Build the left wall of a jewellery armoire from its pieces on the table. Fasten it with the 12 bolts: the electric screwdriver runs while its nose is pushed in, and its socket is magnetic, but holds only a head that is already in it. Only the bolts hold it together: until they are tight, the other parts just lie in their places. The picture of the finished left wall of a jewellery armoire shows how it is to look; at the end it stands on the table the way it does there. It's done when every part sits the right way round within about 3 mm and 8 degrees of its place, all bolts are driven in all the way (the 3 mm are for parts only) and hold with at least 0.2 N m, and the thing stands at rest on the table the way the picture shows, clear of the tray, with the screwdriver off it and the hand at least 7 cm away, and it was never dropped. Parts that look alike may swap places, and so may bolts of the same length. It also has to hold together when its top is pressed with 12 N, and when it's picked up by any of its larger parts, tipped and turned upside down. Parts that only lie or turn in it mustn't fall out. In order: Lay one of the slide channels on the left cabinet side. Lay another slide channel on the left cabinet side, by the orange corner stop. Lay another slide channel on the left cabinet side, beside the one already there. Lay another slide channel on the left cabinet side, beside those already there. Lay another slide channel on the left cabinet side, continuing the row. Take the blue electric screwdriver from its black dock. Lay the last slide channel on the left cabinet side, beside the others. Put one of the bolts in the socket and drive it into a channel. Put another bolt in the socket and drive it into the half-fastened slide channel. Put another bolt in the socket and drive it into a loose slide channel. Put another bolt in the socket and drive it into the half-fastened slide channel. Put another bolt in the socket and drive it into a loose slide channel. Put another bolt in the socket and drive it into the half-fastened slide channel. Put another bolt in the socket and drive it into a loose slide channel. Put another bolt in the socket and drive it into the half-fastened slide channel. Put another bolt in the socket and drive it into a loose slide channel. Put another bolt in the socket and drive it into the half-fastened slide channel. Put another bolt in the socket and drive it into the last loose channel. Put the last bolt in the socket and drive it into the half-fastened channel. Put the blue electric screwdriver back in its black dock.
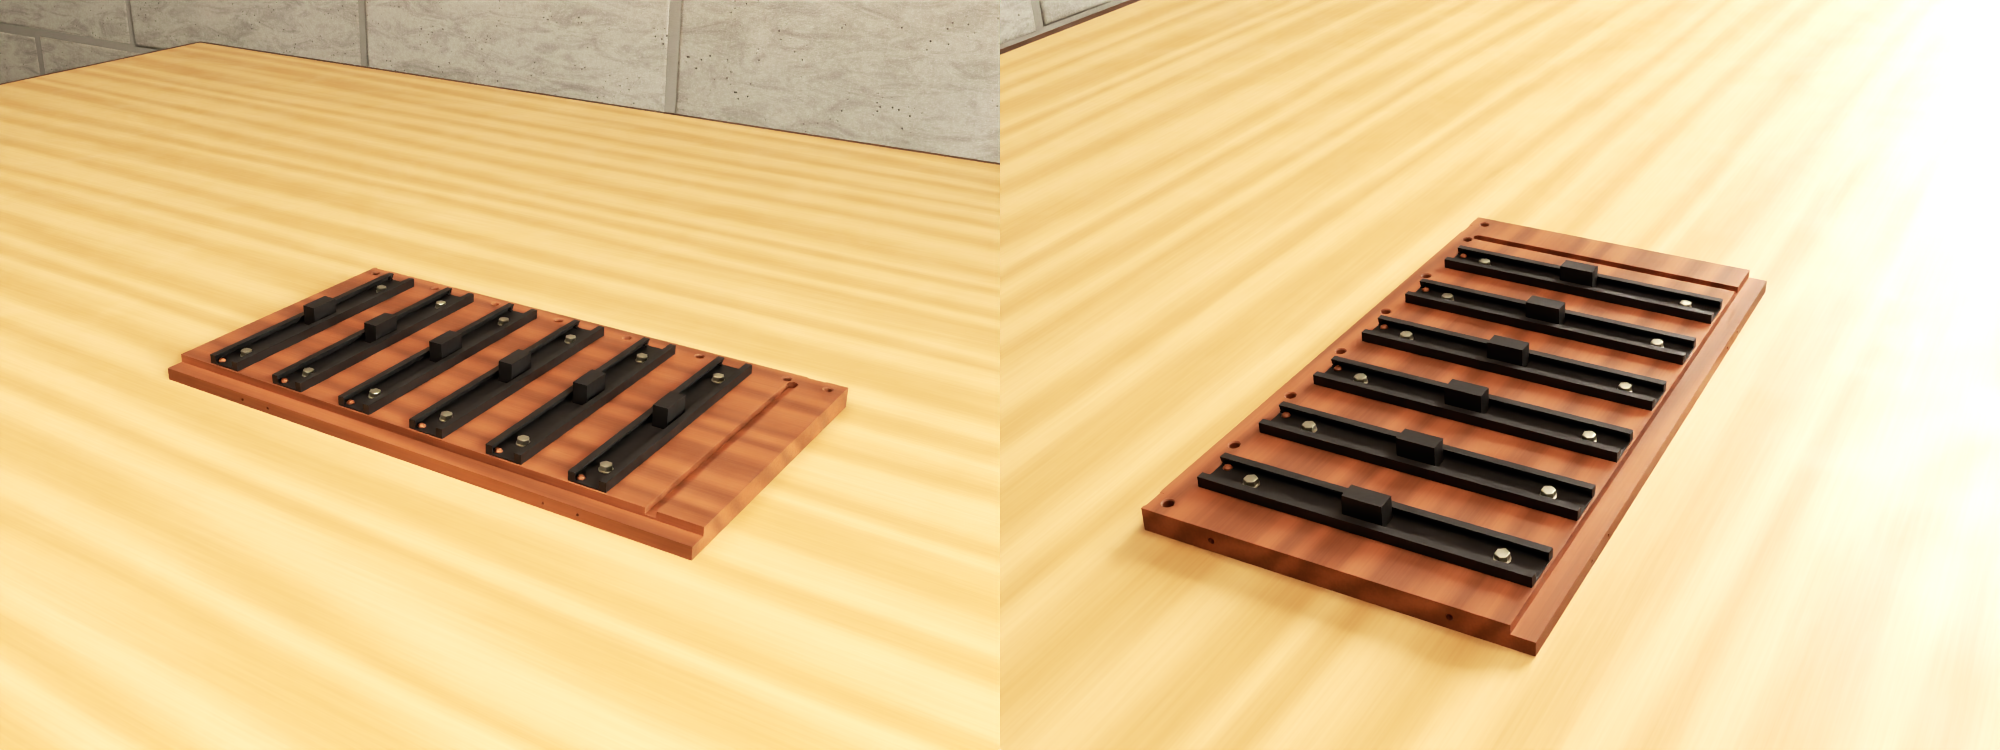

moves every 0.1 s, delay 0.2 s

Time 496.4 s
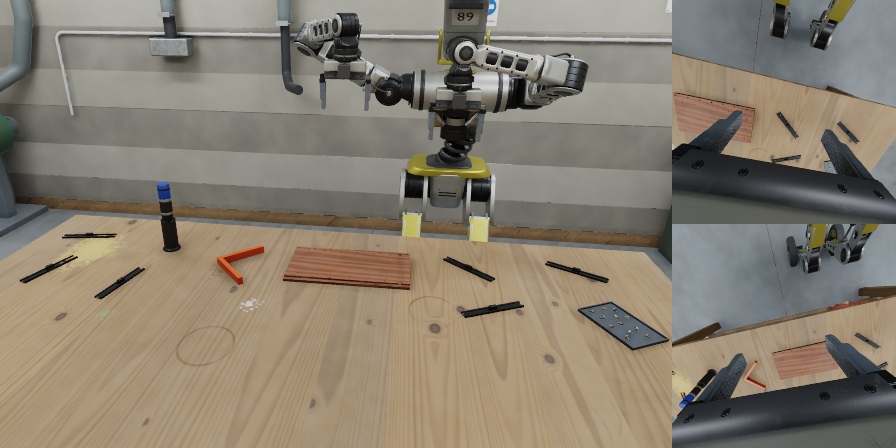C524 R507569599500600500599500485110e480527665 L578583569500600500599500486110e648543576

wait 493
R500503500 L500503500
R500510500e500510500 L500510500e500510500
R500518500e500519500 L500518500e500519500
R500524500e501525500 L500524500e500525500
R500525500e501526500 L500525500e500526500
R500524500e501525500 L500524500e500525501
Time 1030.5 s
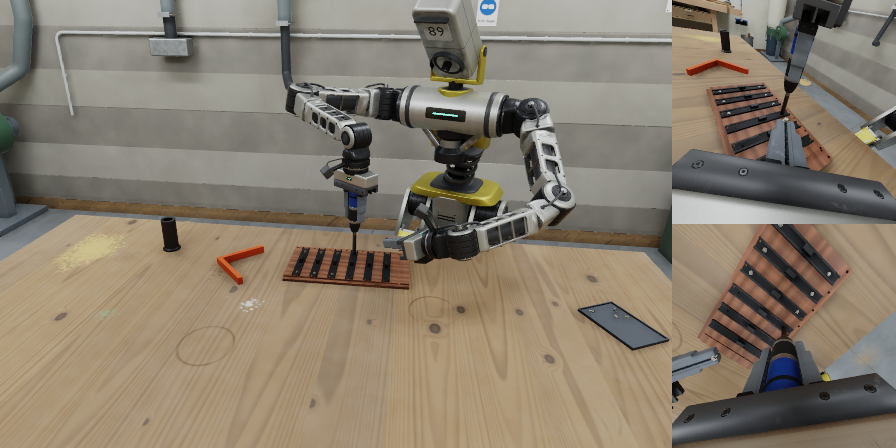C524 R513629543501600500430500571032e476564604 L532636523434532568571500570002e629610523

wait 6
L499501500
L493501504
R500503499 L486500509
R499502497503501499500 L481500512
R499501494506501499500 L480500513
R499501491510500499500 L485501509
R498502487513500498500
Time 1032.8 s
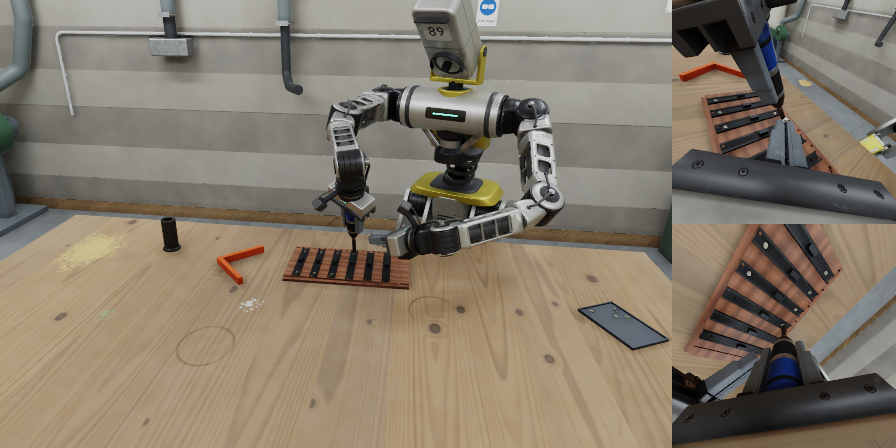C524 R511628531507588546429472565032e506572577 L523636528434532568571499570002e623610524

R517460499481500503500
R521459499478500503500
R520464499479500502500e481471524
R517473499482500501500
R511485499489500501500 L500500500
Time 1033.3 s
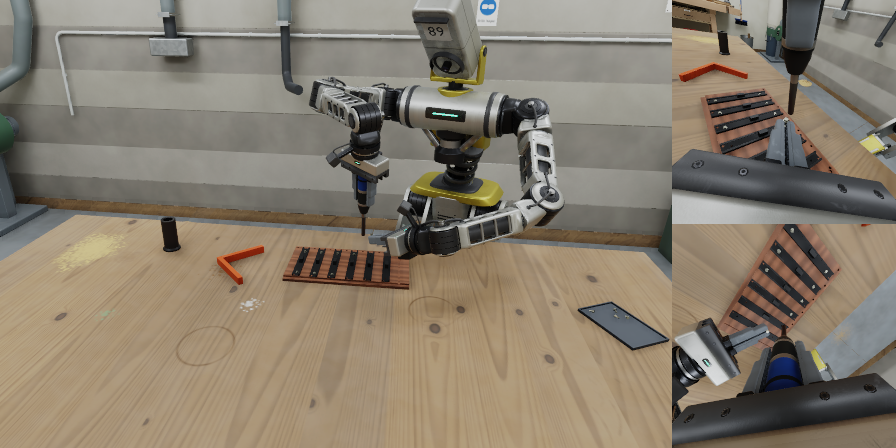C524 R519609530502598519430488571032e493556587 L523636528434532568571499570002e623610524

R506494499494500501500
hold
hold
hold
hold
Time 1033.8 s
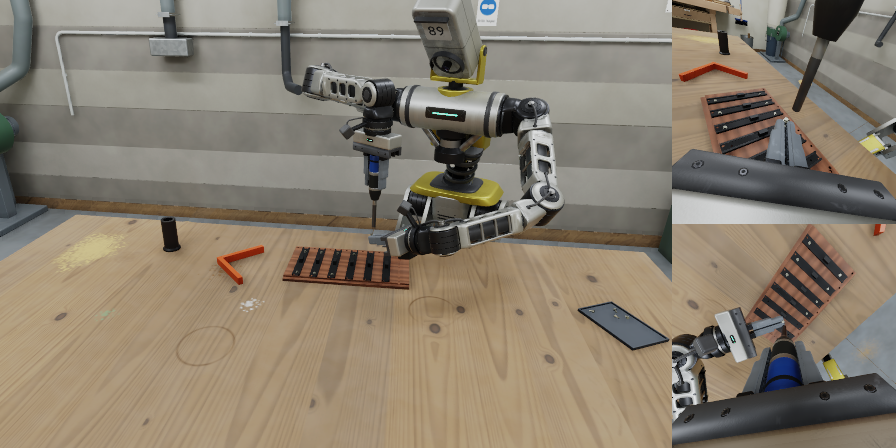C524 R524602530500600500430500572032e489550593 L523636528434532568571499570002e623610524

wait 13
R500501500
R499502499
R498504498
R497505497
R498506498
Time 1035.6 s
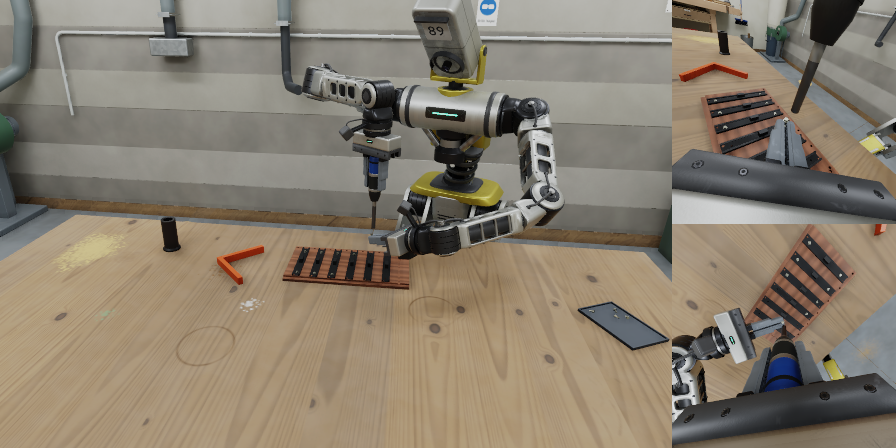C524 R524603529501600500430500572032e489551593 L523636528434532568571500570002e623610524

R498505499
R499504499
R500504499
R500504500
R500504501
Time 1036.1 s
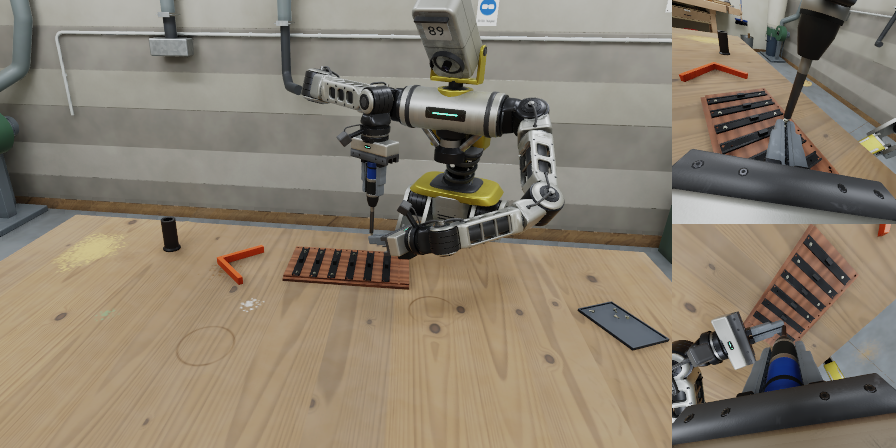C524 R523606528501600500430500572032e489552592 L523636528434532568571500570002e623610524

R500504501
R500504500
R500505500
R500505501
R500505501 L499496500502500503500
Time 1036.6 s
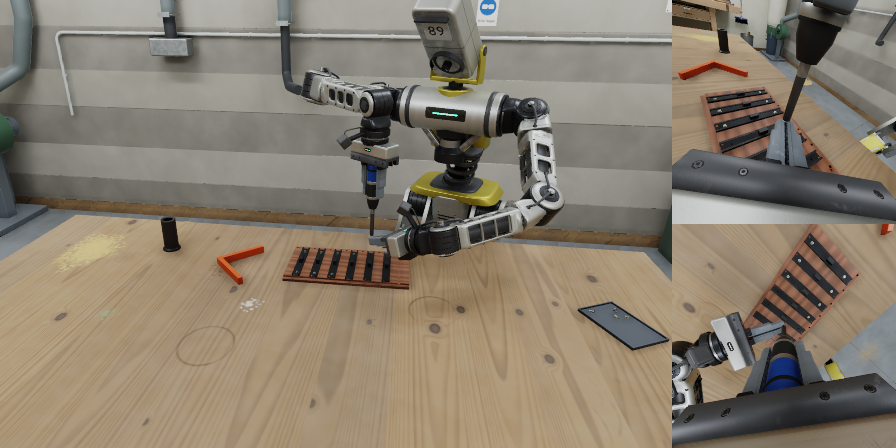C524 R523607528501600500430501572032e489553592 L523637528434533568571499570002e623610524

L499496501504500505500
L499497501507500507500
L498497502510500510500
L498497502512500511500
L498497503512500511500
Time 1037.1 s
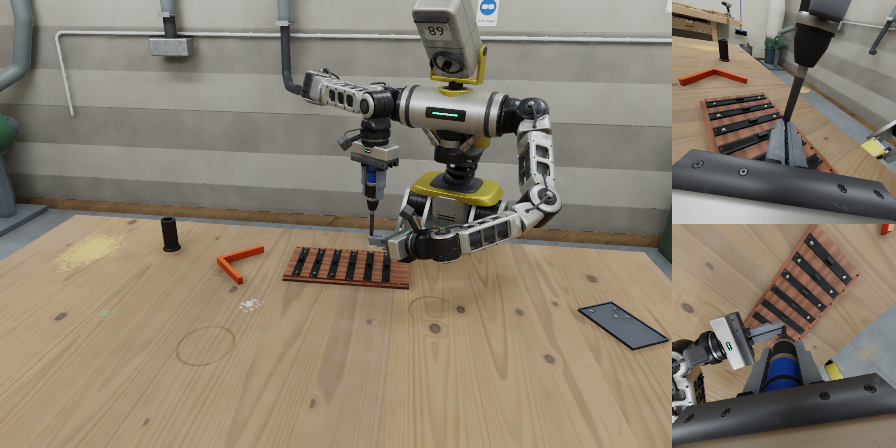C524 R523608529500600500430500572032e489553592 L523636528432523570572500570002e622612525

L498497502509500509500
L498498502506500506500
R501501500
R501500500
R501498500
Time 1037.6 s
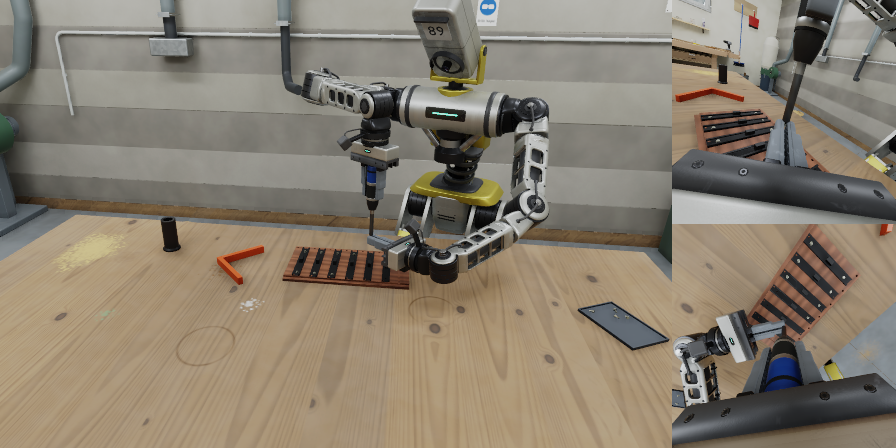C524 R523608529500600500430500572032e489553592 L522636529430503572572500570003e618618530

R500498500
hold
R501500500
R501500500
hold
hold
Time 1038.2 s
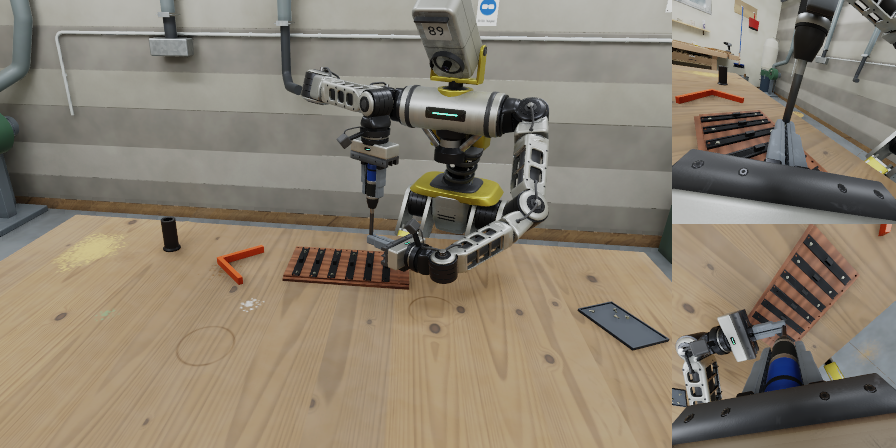C524 R523607529500600500430500572032e489553592 L522636529430502572572500570002e617618530

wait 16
L500500500500500500515
L500500500500500500507
hold
hold
hold
